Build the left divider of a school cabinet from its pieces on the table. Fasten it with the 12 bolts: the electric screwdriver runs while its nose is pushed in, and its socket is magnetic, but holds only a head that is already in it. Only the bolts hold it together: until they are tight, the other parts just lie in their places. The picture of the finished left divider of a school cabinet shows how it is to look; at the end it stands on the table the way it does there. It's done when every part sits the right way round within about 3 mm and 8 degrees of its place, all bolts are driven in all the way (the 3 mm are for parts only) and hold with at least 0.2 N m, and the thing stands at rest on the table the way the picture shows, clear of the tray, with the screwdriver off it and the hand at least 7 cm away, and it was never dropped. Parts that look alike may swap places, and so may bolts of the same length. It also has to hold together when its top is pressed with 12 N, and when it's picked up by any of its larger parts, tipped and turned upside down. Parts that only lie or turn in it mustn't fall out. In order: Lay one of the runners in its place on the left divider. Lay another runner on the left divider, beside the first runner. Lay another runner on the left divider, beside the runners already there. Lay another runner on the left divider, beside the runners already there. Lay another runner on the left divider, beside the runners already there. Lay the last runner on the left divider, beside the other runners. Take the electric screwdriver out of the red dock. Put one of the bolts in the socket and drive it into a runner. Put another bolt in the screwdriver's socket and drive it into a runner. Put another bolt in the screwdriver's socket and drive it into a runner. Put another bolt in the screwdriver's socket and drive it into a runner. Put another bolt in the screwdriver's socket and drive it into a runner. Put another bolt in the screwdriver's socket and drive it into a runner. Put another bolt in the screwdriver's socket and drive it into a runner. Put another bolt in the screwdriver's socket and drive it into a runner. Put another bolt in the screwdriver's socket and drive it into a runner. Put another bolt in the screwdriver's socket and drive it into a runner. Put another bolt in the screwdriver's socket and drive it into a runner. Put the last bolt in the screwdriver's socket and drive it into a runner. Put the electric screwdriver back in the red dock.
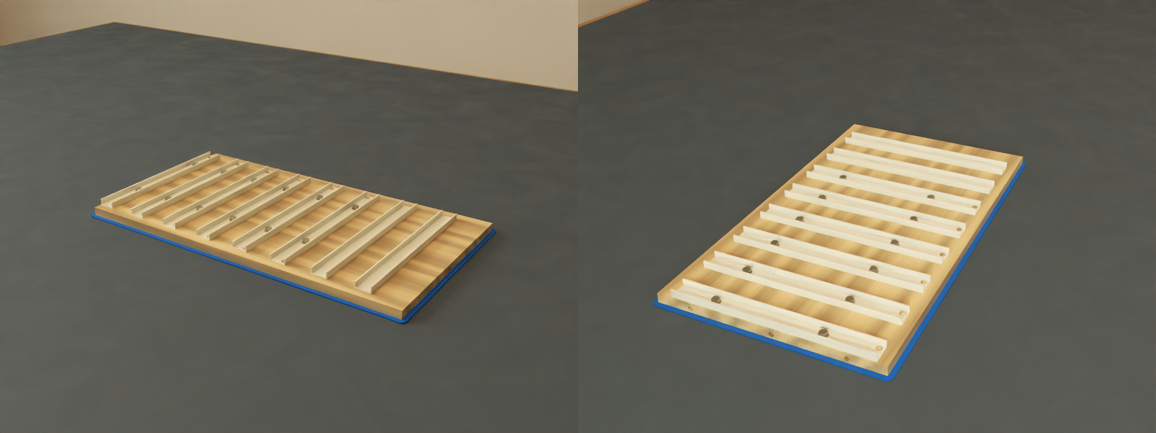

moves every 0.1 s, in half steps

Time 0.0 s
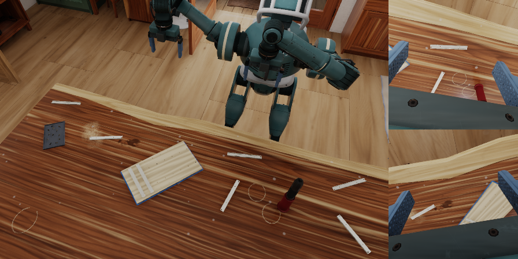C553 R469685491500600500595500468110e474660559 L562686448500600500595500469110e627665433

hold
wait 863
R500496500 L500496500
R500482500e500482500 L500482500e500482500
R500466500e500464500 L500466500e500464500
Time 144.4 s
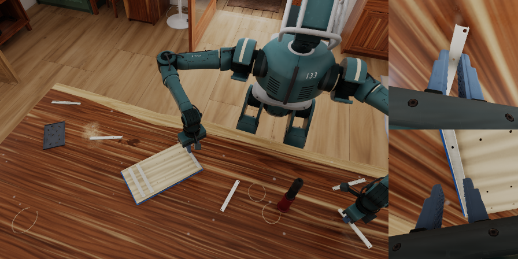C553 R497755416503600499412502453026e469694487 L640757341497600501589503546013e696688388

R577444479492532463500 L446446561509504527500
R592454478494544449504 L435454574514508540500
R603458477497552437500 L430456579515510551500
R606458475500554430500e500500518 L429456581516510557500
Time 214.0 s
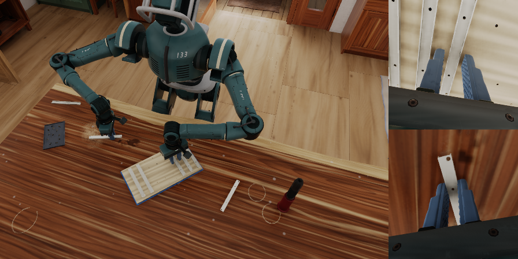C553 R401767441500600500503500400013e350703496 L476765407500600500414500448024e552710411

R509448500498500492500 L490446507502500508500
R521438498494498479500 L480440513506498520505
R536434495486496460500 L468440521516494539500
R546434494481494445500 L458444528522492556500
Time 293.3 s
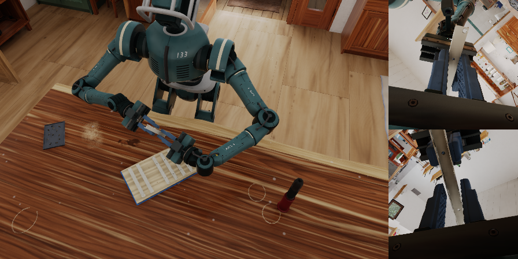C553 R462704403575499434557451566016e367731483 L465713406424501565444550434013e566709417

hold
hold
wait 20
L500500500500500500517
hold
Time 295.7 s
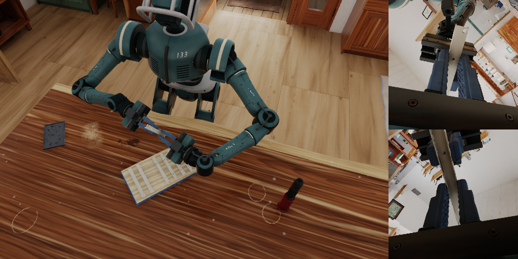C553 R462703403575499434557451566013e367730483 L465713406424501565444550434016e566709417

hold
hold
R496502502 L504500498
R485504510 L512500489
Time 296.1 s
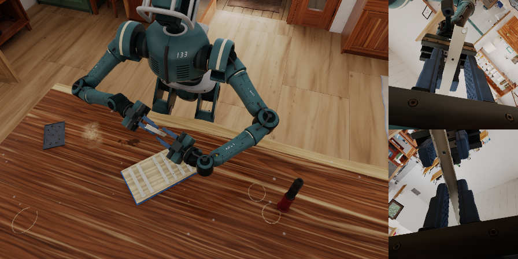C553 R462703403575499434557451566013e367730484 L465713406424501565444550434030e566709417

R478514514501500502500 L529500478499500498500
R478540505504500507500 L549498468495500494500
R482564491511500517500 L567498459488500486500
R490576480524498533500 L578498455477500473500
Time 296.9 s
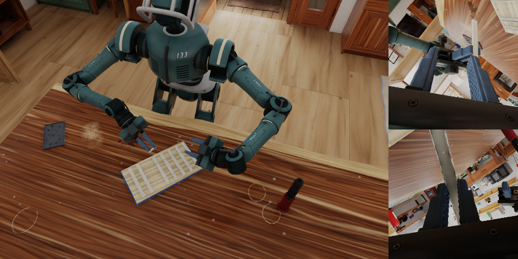C553 R457730398564554445576464553013e365715474 L496713391434551556463543418039e576694420

R494584479548492568500 L607498459451500444504
R490584480550492567500 L607494459449502445500
R489582483549492565500 L604492458448510446504
R488578486546492559500 L605490455445524450500e515462517
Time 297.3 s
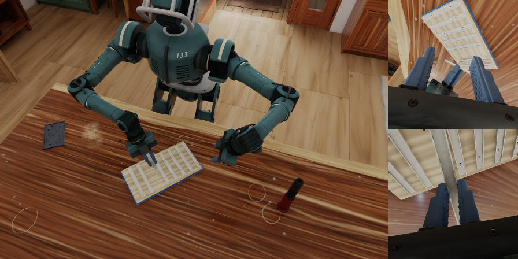C553 R455749393529593476586486549013e383703455 L519712382465589530475522406047e581685424

R489570488542492551500 L603490456446538456505
R492554493530494536500 L599488456452556464500
R494540496515498521500 L596490455464570474506
R495532496507500510500 L594486459478574484500
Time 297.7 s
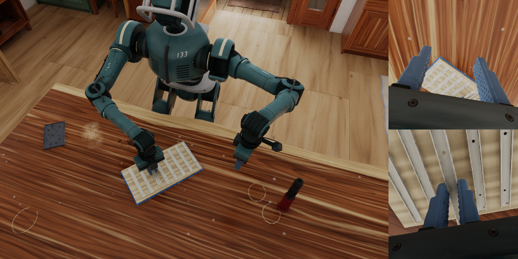C553 R454760391503600498586499552013e402701446 L538709373494600505449501414056e584681428

R498524496 L593484462491576491500
R500514500 L592486464496576497500
R500504500 L591488467500576500500
L588488466500574500500
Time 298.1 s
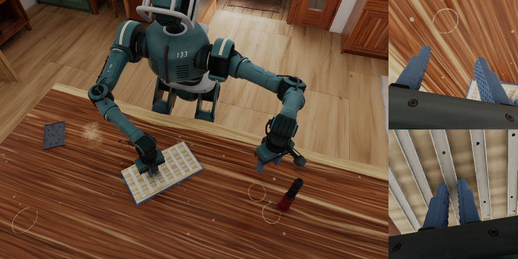C553 R453764391500600500586500551013e403703446 L562705365500600500408500461058e586680430

L586488465499574498500
L580488468497568499500
L572490470498558501500
L557498475500542500500
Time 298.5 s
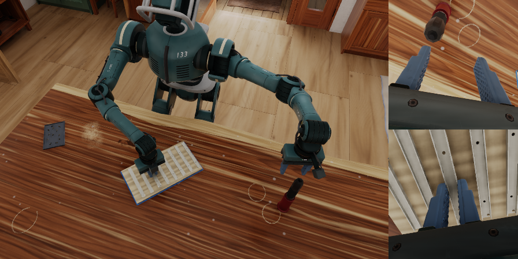C553 R454764391500600500586500551013e404703446 L580703358500600500400500510058e583677427

L538508483499526498500
L521518489
L511522495
L505514497
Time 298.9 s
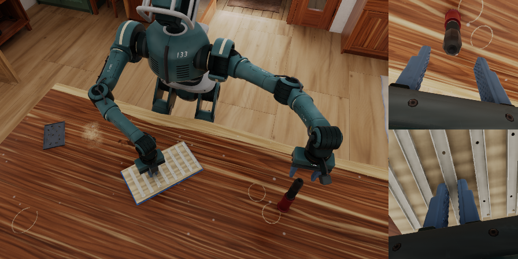C553 R454764391500600500586500551013e403703446 L586706356500600500402500521058e582678426

hold
hold
hold
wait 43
R500504500497500499500
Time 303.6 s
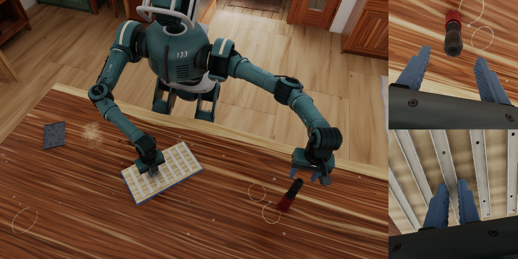C553 R454764391500600500586500551013e403703446 L586706356500600500402500521058e582678426

R500508500
R500510500
R499508498
R500506500
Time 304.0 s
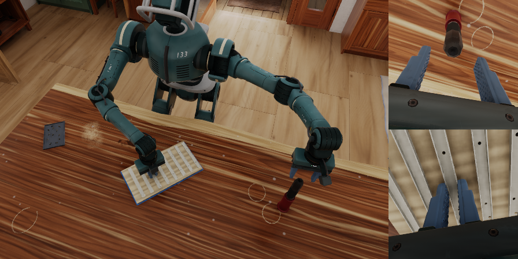C553 R453766391501600499586500551013e403704446 L586706356500600500402500521058e582678426

R501506502
R500506500
R499506498
R499506498
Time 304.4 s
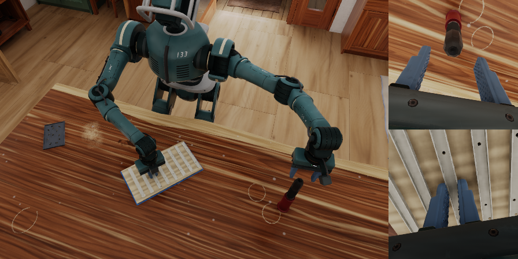C553 R454766391501600499586500551013e403704446 L586706356500600500402500521058e582678426

R500506500 L499502498
R498506501
R496506502
hold
R497508499
hold
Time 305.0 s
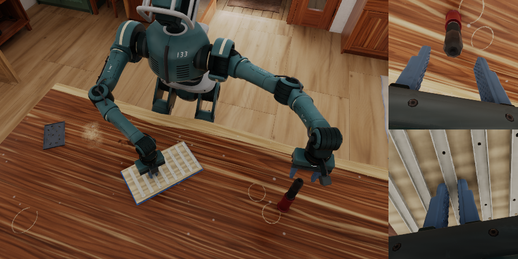C553 R453766391501600499586500551013e403704446 L586706356500600500402500521058e582678426

hold
hold
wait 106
R497508499498500501515
R497508499498500501511
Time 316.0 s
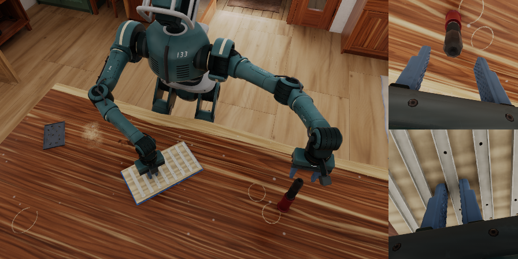C553 R453766391501600499586500551017e403704446 L586706356500600500402500521058e582678426

hold
hold
R505500504 L500504500500502500492
R503482505 L502516499500504500500
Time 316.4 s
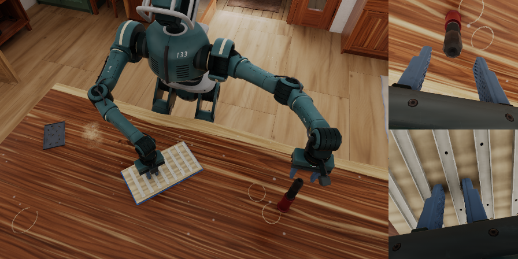C553 R453766391500600499586500551024e403704446 L586707356500600500402501522051e582678426

R497462504 L501532497500504500491
R494452505500502500500 L499548498500504500500
R490458512500508500500 L498558496500504500500
R484462517502516499500 L501566497
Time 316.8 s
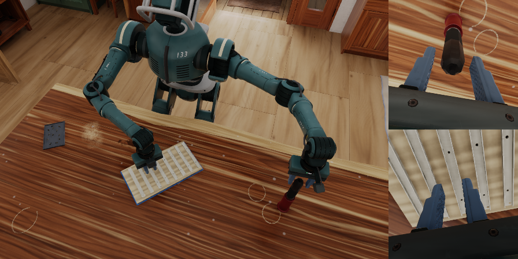C553 R451757393500600498588500548024e399700447 L586718355501600500403501525046e584682428

R480468522502522499500 L499566498
R477474525500530500500 L500558500
R476480528500540500500 L502548499
R473484530502548499500 L500534500
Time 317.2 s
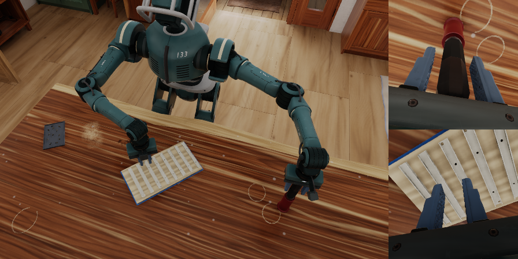C553 R446751398501600498597500523024e392697449 L586730355501600500403501525046e586687429

R473486530502556499500 L498518501
R471488531500566500500 L498508501
R470490529502572499500 L500508500502500499460
R470490529502580499500 L500508500502500499460
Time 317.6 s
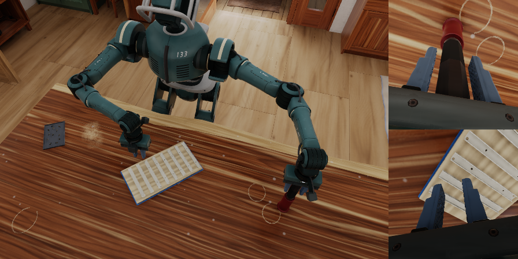C553 R440748405501600498596499473024e383697454 L585731355501600500403501525038e586687429

R471488531503586501500e468508521 L500508500500500500460
R471486531503588501500 L502508499500500500466e501494502
R471486531502588499500
R471488531500588500500
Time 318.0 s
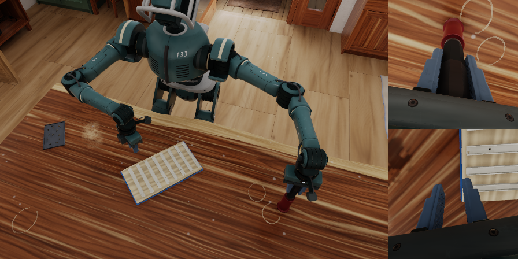C553 R434746411500600498566499424024e376697459 L586730355501600499403501525029e587686430

R472492532502588499500
R471490531502588499500
R470490529502588499500
R470488529503588501500
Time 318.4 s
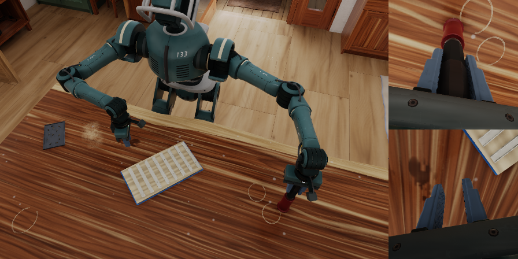C553 R427743418500600499497499400024e369697465 L586731355501600499403501525028e587686430

R471488531503590501500
R472488532500590500500
R472490532500588500500
R469492532502588499500
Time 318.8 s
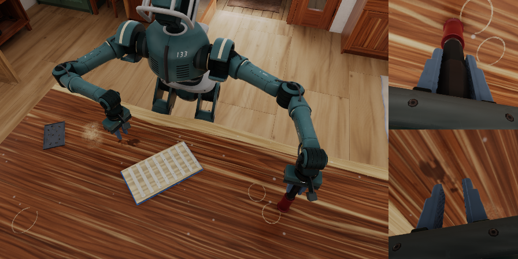C553 R421741424500600499442499419024e362697471 L586731355501600499403501525028e587686430

R468492530502588499500
R470490529503588501500
R471490531503588501500
R471490531500588500500
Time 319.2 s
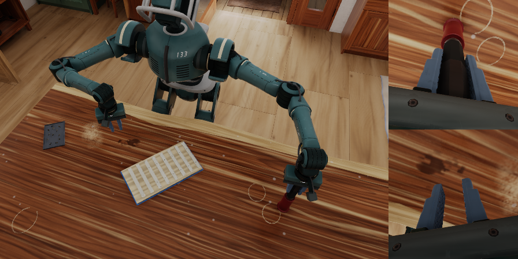C553 R413738432500600500402500480024e357697479 L586731355501600499403501525028e587686430

R471490531500588500500
R471488531503588501500e477486539
R471486531503588501500
R470486529500590500500
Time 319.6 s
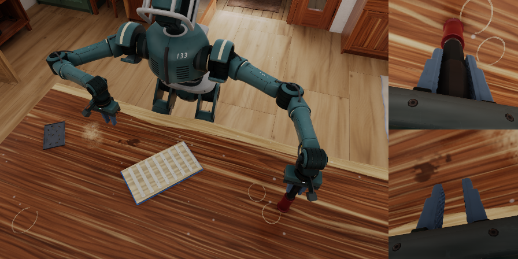C553 R406736439500600500411500545024e352695488 L586731355501600499403501525028e586687429

R467486528500588500500
R468488530502582499500
R471488531503574501500
R473488530501566502500
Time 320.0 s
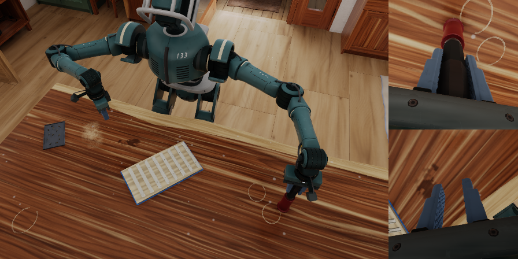C553 R399733446500600500452500588024e348694498 L586731355501600499403501525028e586687429

R473488530500560500500
R471490531502552499500
R470490529502542499500
R470488529501532502500
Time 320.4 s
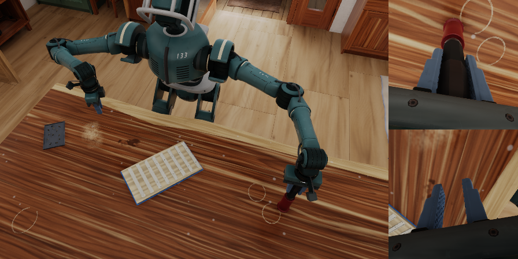C553 R393731452501600499484501599024e346692508 L586731355501600499403501525028e586687429

R472488528501524502500
R474490524500516500500e497488542
R481494519500510500500
R489498510
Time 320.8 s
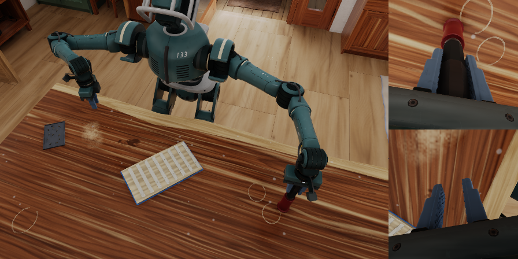C553 R387728458500600499499501600024e345690517 L586731355501600499403501525028e587687430

hold
hold
hold
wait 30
R500500500500500500504
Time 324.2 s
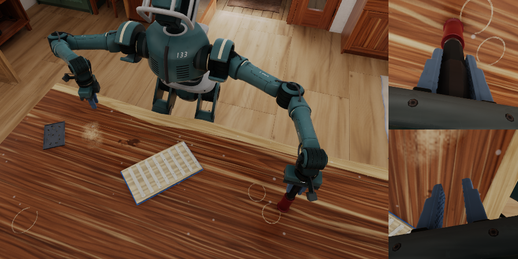C553 R387728458500600499498501600024e345690518 L586731355501600499403501525028e587687430

R488502495500496500500
R472504490500490500514
R450510481502478499500
R428516474501466502524
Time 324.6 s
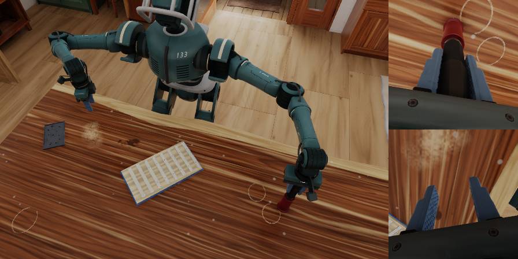C553 R381730456500600500489500599042e345691520 L586731355501600499403501525028e587687430

R415518470501456502500
R408516469500450500529
R408518469498446501500
R410520470499446503530
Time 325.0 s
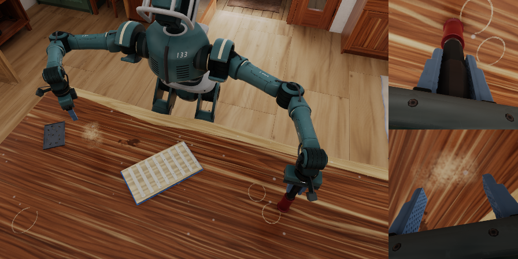C553 R361733449500600500455500589078e345692521 L586731355501600499403501525028e587687430

R410520470499446503500
R408520469501446502523
R407520467501446502500
R410520465499446503500
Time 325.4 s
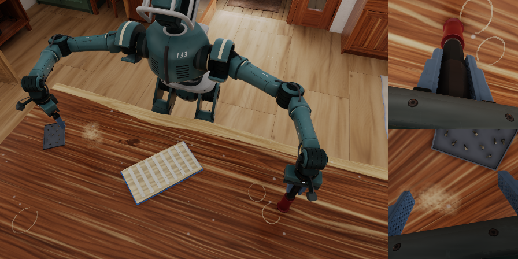C553 R344737443499600501427499568109e345694516 L586731355501600499403501525028e587687430

R416518467499450503500
R423516468498456501500e505498457
R441510472498468501500 Le500500500
R460508483499480503500e504498473
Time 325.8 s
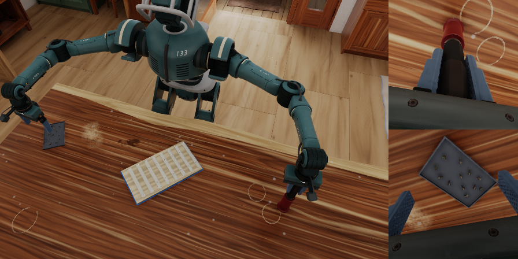C553 R325741436499600500407499536110e346695508 L586731355501600499403501525028e587685430

R477504489501490502500 Le499508498
Re500492496
hold
hold
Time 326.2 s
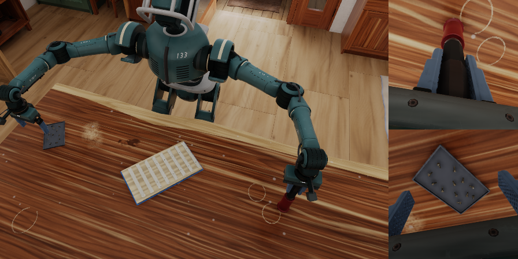C553 R322742435499600501405498532110e346694506 L586731355501600499403501525028e586687429

hold
hold
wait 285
R502502499500498500490
R505512497
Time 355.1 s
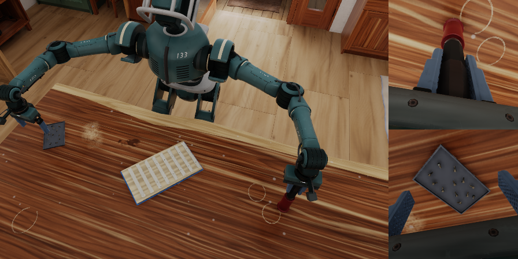C553 R322742435499600501405498532110e346694506 L586731355501600499403501525028e587687430

R508524498500498500464
R510530497500496500500
R511530499500494500460
R514530497500492500460
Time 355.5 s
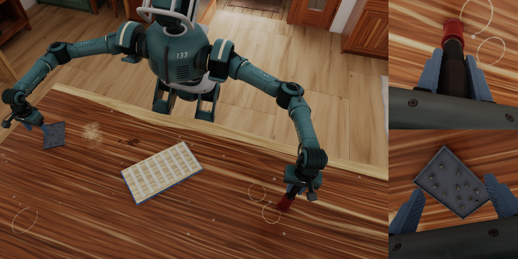C553 R324747434499600500404499529073e346696507 L586731355501600499403501525028e587687430

R514530497500492500460
R513530498500492500460
R512532501500492500460
R512532501500492500462
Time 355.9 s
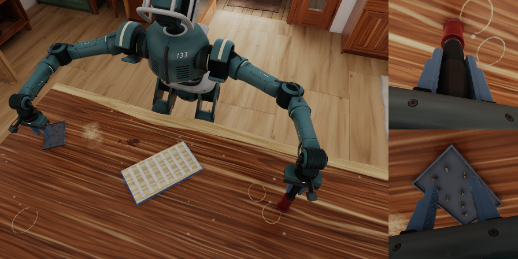C553 R327753434499600500403499524042e346698507 L586731355501600499403501525028e587687430

R512532501500492500500
R509532500
R504532500500498500500
R503530501
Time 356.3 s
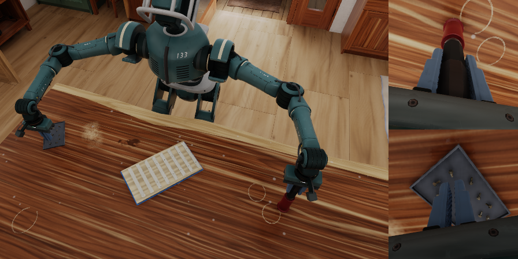C553 R329761434499600500402499519006e346700508 L586731355501600499403501525028e587687430

R503526501
R502516499
hold
hold
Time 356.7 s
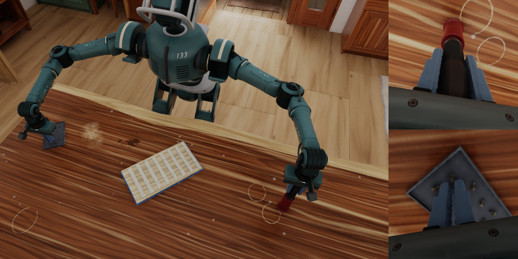C553 R329765434499600500402499519006e346701507 L586731355501600499403501525028e587687430

hold
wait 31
R500506500
R501514502
R501516502
